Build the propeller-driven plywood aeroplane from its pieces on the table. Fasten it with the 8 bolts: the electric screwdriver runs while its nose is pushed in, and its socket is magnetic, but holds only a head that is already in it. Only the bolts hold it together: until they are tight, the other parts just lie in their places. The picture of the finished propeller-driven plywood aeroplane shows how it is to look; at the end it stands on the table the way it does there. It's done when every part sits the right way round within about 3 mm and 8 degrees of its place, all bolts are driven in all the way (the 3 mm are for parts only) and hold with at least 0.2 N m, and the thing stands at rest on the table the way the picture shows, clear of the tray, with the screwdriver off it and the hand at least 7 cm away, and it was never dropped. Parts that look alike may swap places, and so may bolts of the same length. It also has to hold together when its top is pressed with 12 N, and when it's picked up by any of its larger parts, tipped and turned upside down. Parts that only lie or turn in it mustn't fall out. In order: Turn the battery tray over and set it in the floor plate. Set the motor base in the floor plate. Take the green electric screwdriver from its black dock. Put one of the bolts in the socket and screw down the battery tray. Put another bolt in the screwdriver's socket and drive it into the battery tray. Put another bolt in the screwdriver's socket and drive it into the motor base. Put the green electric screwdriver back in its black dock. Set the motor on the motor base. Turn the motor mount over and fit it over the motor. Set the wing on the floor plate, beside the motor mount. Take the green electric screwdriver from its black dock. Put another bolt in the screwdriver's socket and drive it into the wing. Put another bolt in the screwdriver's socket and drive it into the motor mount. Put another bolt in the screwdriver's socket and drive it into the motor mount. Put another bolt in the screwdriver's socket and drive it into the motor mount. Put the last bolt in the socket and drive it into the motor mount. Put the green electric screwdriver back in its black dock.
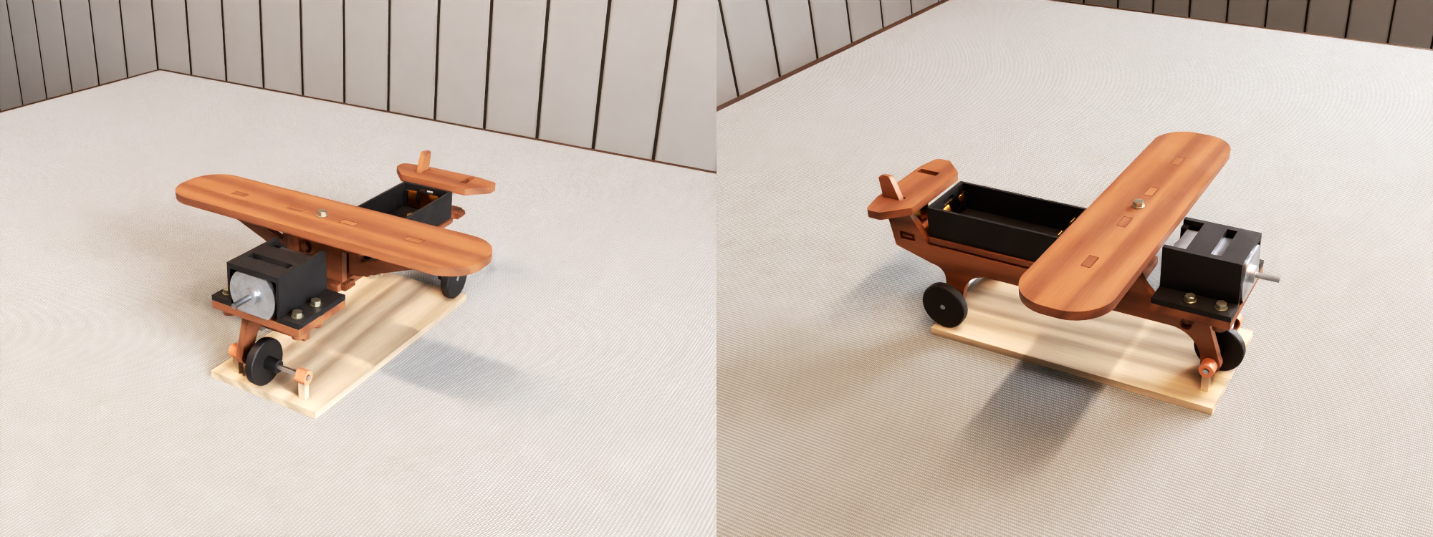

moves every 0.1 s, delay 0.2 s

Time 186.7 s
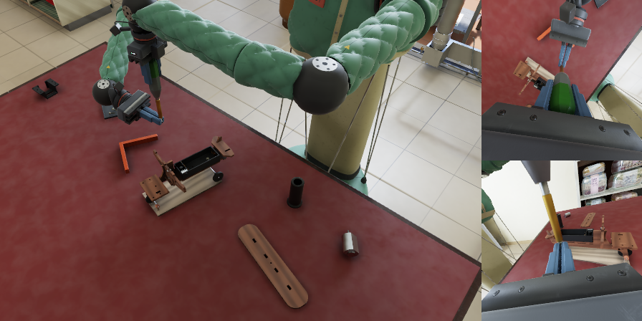C548 R442724497585514450449498414003e416684646 L441684498500600502549498587033e546632428

R502497498
R503498499 L502498500
R503498500
R502498501
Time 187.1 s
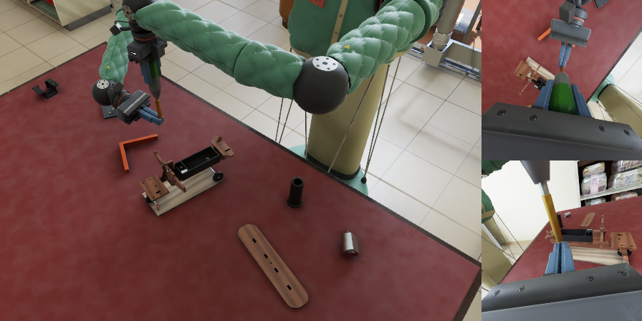C548 R442724497585514450449498414003e416684645 L441684498500600501549499587033e546632428

R501497502
L502498500500488500500
R500496500 L502498499500468500500
L502498499499454500500
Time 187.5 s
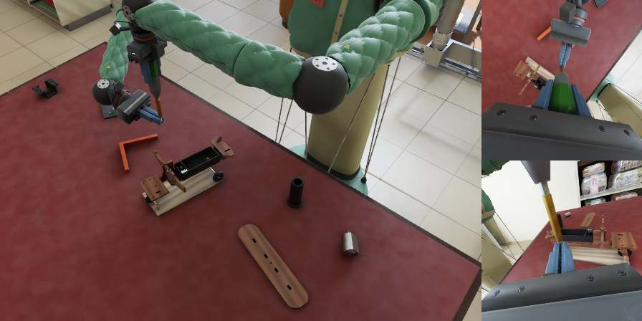C548 R442723497585514450449499414003e416684646 L441684498500600502547498588033e546632428

R501496500 L502499499499450500500
L502499499500449499500
L502498499500450499500
L502498500499466500500
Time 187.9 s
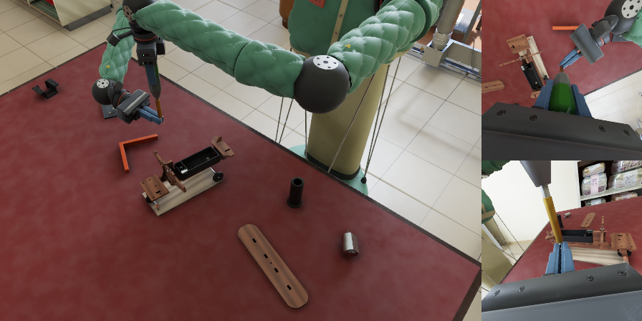C548 R442723497585514450449498414002e416684646 L441684498499600502481498598033e546631428

L502498500499491500500
L502498500499508499500
L502498499499512499500
L502498499499509500500
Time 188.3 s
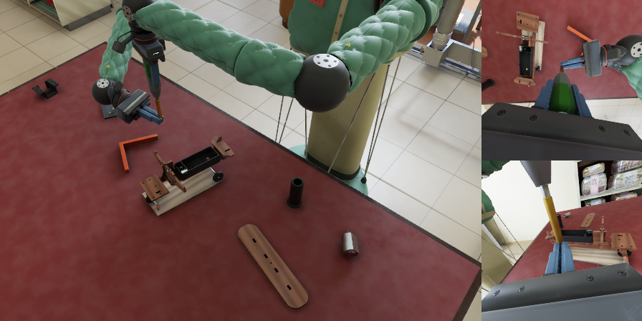C548 R442723497585514450449498414003e416684646 L441684498498600501450498587033e546630428

hold
hold
hold
hold
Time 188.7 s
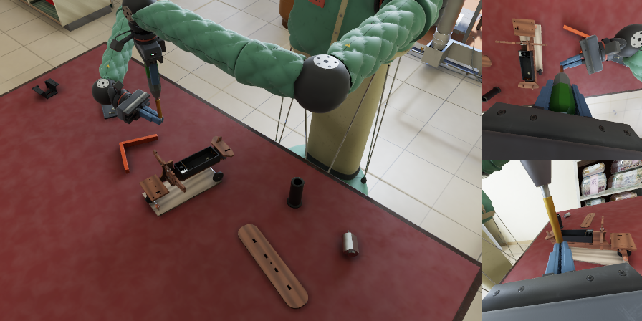C548 R442723497585514450449499414003e416684646 L441684498498600502457498590033e547631428

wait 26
R501498500500500500515
R501498500500500500509
hold
hold
hold
hold
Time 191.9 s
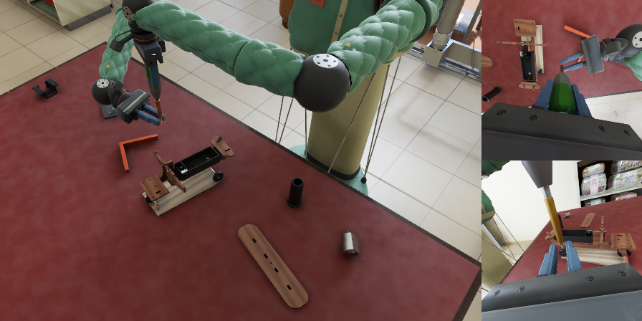C548 R442723497585514450449499414018e416684646 L441684498499600501457499590033e546630428

R501498501
R499498502
R495498504 L502497500
R489498508502500501500 L504499496500504500500
R484498513505501501500 L509501491500508500500
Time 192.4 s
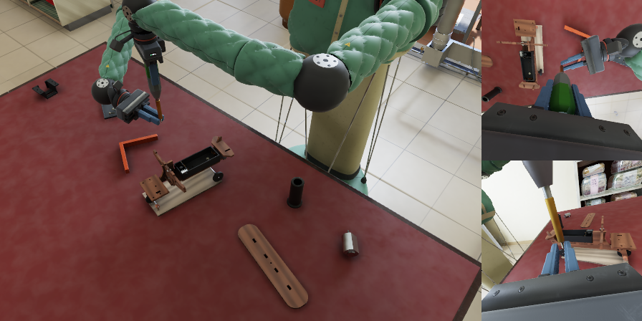C548 R441723497585514450449499414012e416684646 L441684498499600501457499590033e546630428

R480501520512502502500 L516503483501514500500
R477506526519504504500e496479511 L521504476501521500500
R475510532526506505500 L525505472500525500500e523507483
R475512535529508506500 L527506472500527500500
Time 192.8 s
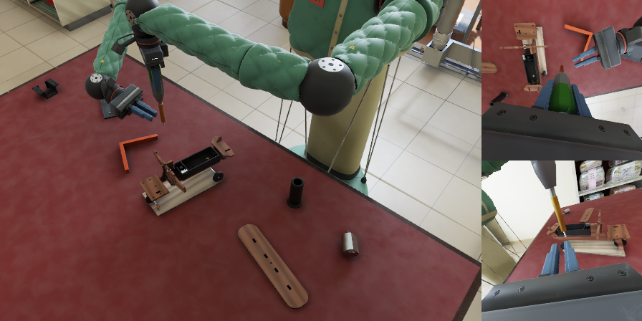C548 R434723503584520450448506415012e416680650 L445686494499600501469499595033e550632425

R474512537530510507500 L527506471500528500500
R474513538529512507500 L527507471500528500500
R473512537529514507500 L525507471500527500500
R475512535528515508500 L523508475500524500500
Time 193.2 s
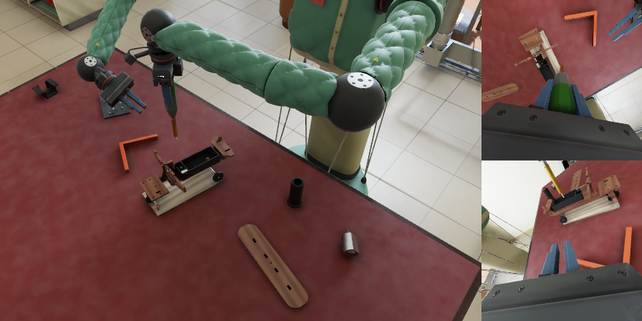C548 R422729518575547454437534431012e416666659 L455689481500600502509498600033e564634416

R473513536527517509500 L518511479500519500500
R472512538526518509500 L513512486500512499500
R473512541524519510500 L507513493500506499500
R473511543523521511500 L502513497
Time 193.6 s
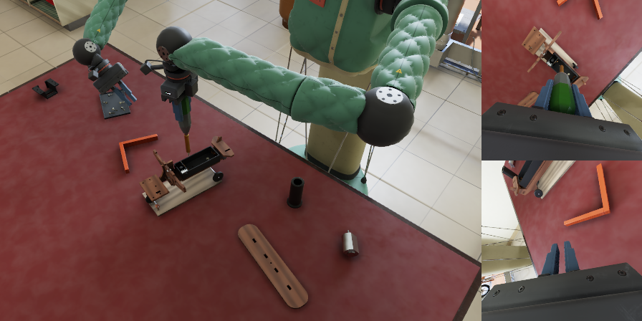C548 R409736534558573464419548467012e418658669 L465694469500600502544498590033e576638409

R473510542521523512500 L501509500
R472509539520523513500 L502504501
R471507538518524513500
R472506537517524514500
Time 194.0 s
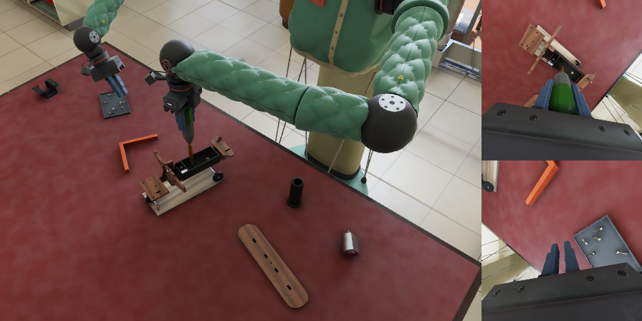C548 R396742552536590477408539510012e422652678 L466701467501600502549498587033e577641409

R474507536515523515500 L501498500
R477510533512522514500
R482513526509517511500
R489514516505510508500
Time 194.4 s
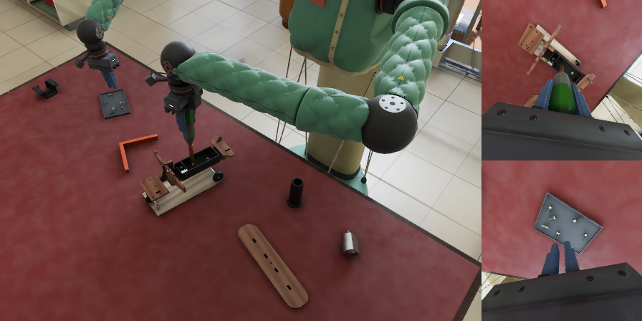C548 R383746569511599493414513550012e425648684 L466701467501600502549498587033e578641409

R495512508503505504500
R500507502501502501500
R502502500
R502499500
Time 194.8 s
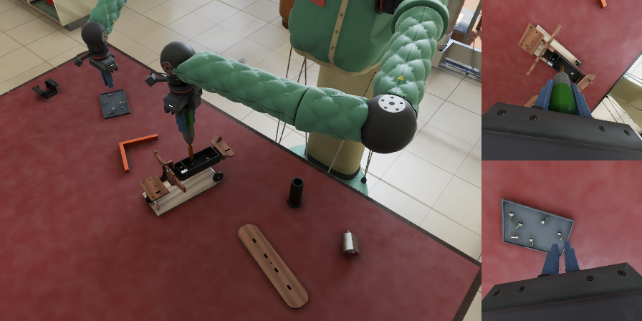C548 R377753578499600501424498565012e426648685 L466702467501600502549498587033e578641409

hold
hold
hold
hold
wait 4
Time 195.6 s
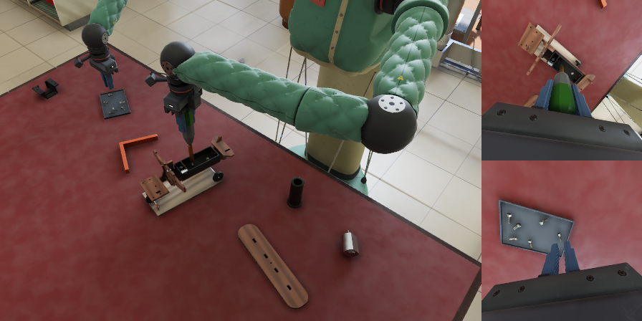C548 R377754577499600501424498565012e426649685 L466702467501600502549498587033e578641409

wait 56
R501501500
R501504499 L502499501499500501500
R500507498500501501500 L502501501
R499510497 L502501501
R499511497500501500500 L501500500
R500508497500501500500 L501500500
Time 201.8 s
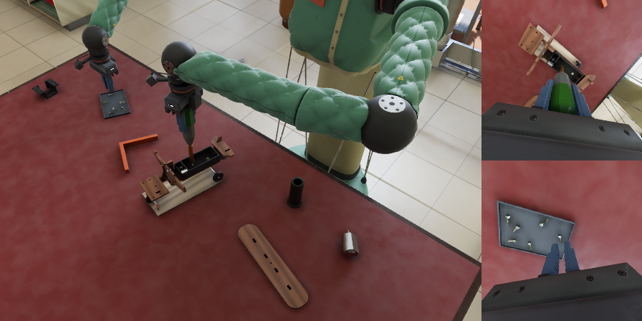C548 R377756577498600501425498566012e425650684 L466702467500600501549499587033e578642409

R501505498
R502502499500500500497 L502499501
R502500499
L502499500
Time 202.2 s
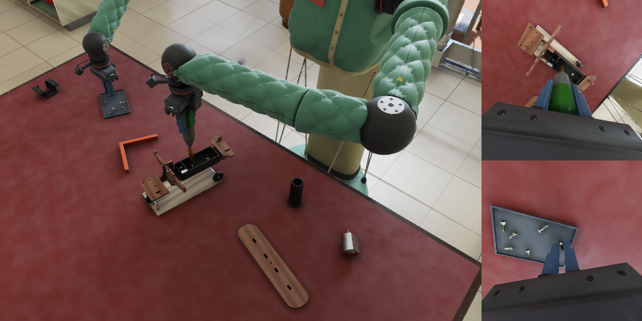C548 R376761576498600502426498567012e424652682 L466703467500600501549499587033e578642409

R501499500500500501497
L501499500
R501501501500504500506 L501499500
R501501500500508499500
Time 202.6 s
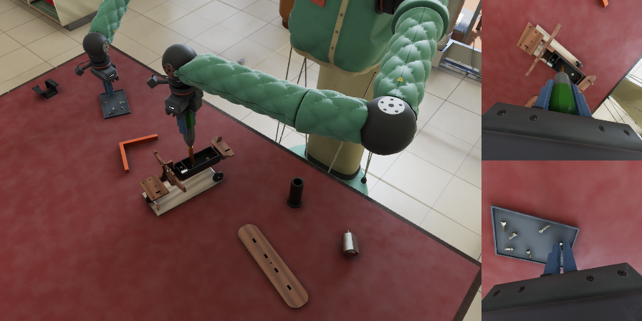C548 R376761575498600501426498567002e424652682 L466704468500600501549499587033e578642409

R501498500500499500500
hold
hold
hold
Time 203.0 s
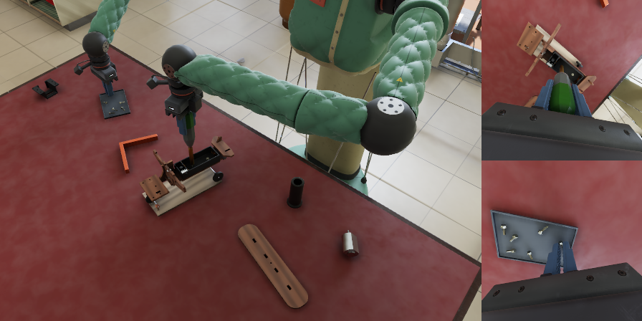C548 R376761575498600501428498569007e424652682 L466704468501600501549499587033e577643409

hold
hold
hold
hold
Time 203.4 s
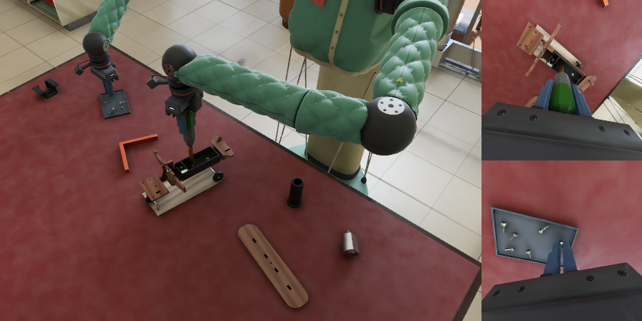C548 R376761575498600501426497568007e424652682 L466704468500600501549499587033e578643409

hold
R501498500500500500505
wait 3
R502497500
R501493501
R500488501
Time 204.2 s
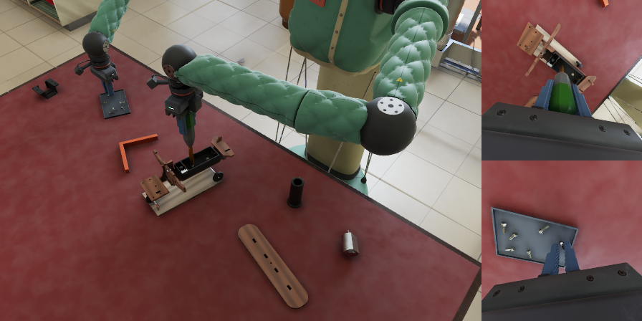C548 R376761575498600501426498568012e424652682 L466704468500600501549499587033e578643409

R500482501
R501479500
R501482500
R501488500
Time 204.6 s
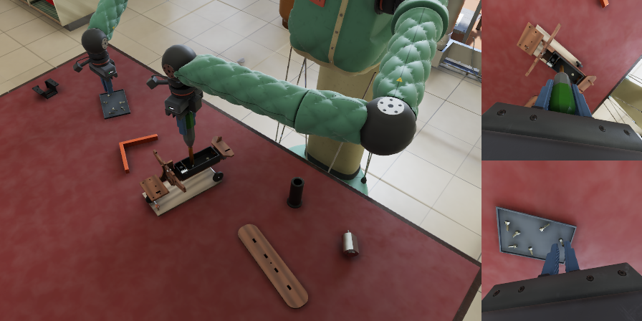C548 R376755576498600501426498568012e425650684 L466704468500600501549499587033e578643409

hold
R502497500
hold
hold
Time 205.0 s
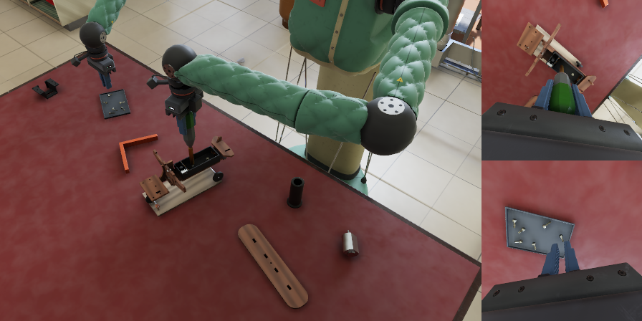C548 R376752575498600501426498568012e425649684 L466704467500600501549499587033e578643409

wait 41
R501499500
R501501500500499501500
R501503500500498500500
R501506500500497500500
R501510499500496500500
